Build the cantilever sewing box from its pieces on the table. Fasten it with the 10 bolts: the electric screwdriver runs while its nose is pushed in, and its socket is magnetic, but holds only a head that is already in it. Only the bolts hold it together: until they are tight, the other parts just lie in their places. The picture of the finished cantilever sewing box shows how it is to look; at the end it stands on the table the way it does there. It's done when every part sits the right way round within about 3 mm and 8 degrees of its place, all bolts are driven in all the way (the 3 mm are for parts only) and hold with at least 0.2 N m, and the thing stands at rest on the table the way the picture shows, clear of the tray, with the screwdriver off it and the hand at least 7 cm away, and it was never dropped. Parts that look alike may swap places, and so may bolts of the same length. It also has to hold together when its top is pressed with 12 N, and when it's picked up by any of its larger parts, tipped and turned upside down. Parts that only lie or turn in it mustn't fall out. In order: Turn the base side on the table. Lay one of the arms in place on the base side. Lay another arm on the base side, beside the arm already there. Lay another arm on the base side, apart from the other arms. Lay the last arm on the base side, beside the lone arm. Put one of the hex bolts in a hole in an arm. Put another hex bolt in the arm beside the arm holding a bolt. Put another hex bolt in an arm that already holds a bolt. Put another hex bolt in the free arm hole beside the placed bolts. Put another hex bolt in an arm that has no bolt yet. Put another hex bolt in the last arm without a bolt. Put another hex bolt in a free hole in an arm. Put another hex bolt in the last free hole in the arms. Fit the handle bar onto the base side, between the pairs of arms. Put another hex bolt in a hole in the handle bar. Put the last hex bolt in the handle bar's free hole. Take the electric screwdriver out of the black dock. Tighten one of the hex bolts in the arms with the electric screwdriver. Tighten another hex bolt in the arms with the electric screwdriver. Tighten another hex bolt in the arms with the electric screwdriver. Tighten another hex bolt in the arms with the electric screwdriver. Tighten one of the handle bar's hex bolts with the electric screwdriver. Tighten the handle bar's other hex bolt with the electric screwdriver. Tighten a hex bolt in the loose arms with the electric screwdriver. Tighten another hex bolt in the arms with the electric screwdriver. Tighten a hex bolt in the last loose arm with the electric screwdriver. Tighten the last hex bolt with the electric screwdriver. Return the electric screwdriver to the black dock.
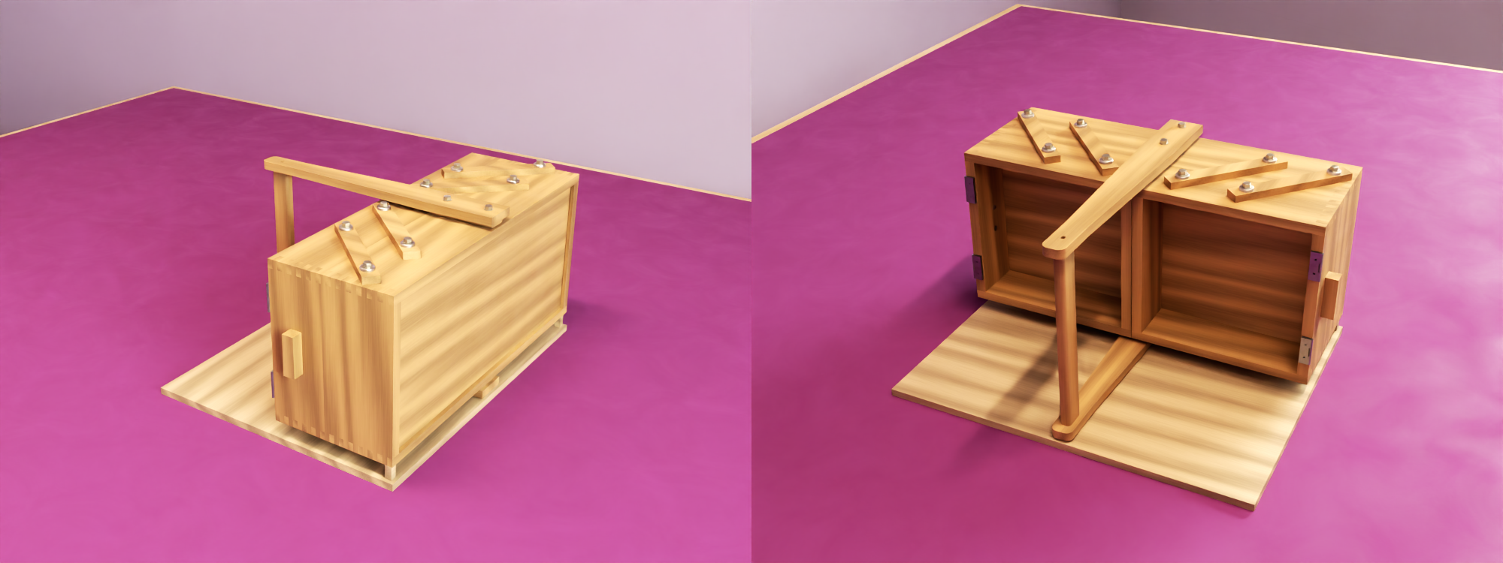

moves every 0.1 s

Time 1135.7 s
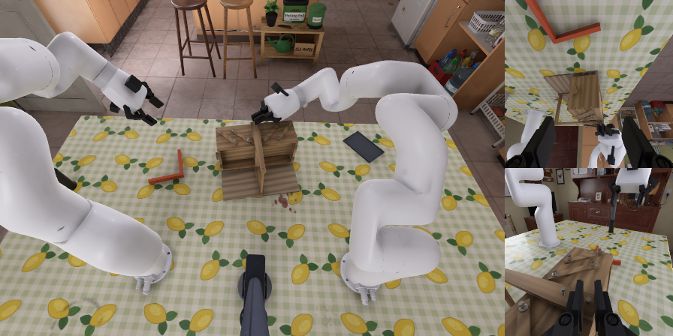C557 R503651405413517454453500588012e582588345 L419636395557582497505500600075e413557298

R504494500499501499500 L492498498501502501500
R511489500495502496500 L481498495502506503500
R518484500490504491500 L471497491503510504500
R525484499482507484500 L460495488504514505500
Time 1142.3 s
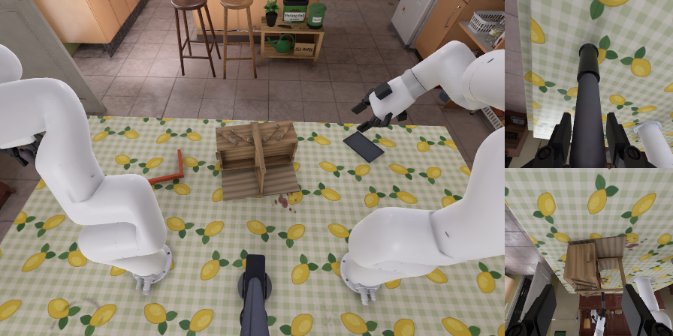C557 R586637388443582502496500400075e587557290 L323651360510594468596500529041e405566325

L500500500500500500460
hold
L500500500
hold
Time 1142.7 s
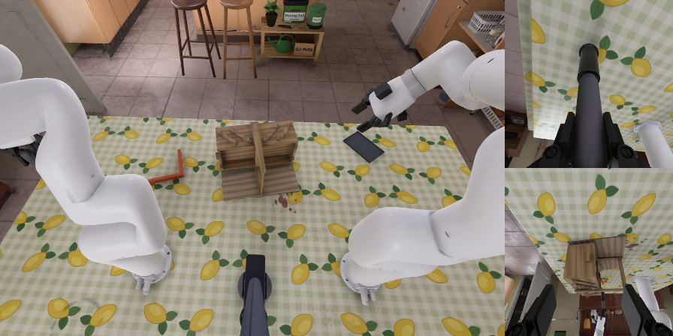C557 R586637388443582502496500400075e587557290 L323651360510594468596500529032e405566325

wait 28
L500499500
L500497500
L500491500
L499483501
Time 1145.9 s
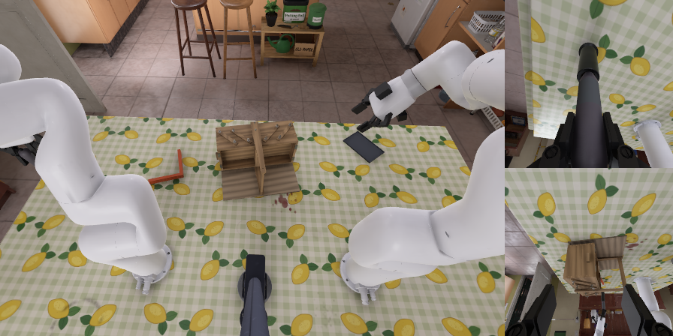C557 R586637388443582502496500400075e587557290 L323649360510594467596500529032e405566325

L499473501
L501465501
L501458500
L500453500
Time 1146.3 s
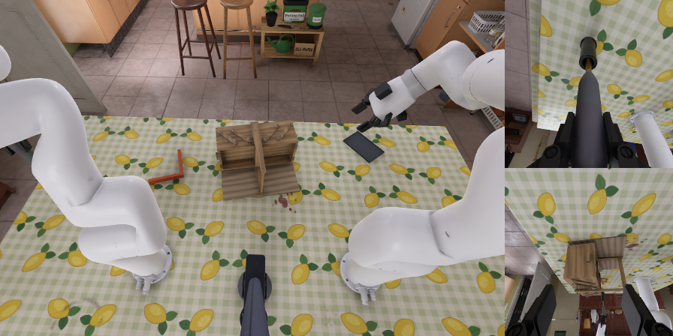C557 R586637388443582502496500400075e587557290 L323637360510594468596500529032e405565322

L500449499500504500500
L503448500500509500500
L510451503499517500500
L519456506499525500500
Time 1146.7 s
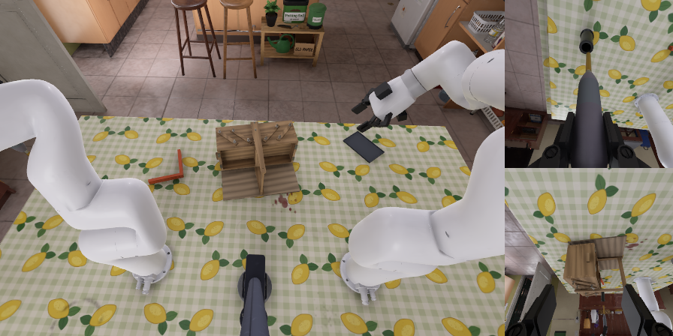C557 R586637388443582502496500400075e587557290 L325617360505594467598501517032e406563318

L530466509500530500500
L538476510500532500500
L544487512499532499500
L548492513500532500500
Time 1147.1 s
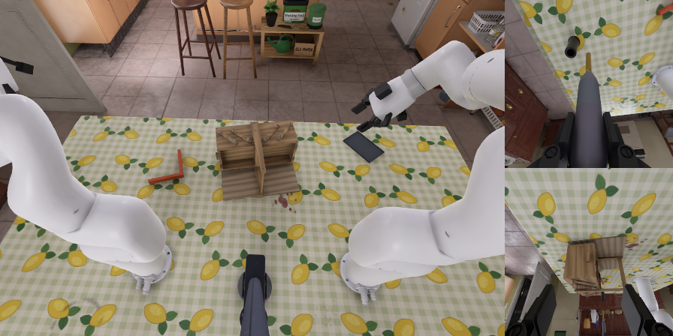C557 R586637388443582502496500400075e587557290 L342606364489594468595500468032e411558303

L550496512500533500500
L550498512500533500500
L550500511499532499500e492502466
L550497512500532499500
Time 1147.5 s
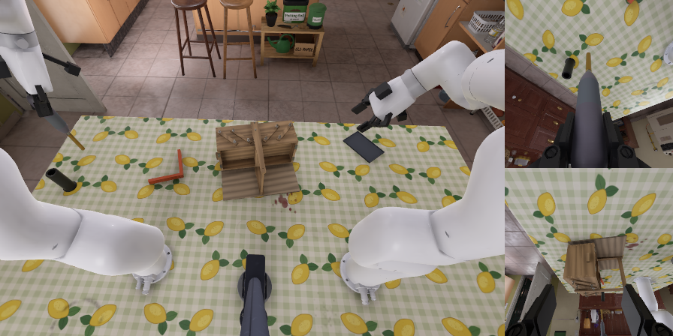C557 R586637388443582502496500400075e587557290 L363605369475594476569500428032e410557285

L549496513500532499500
L551496514500532499500
L550497514500532500500
L549498514500532500500
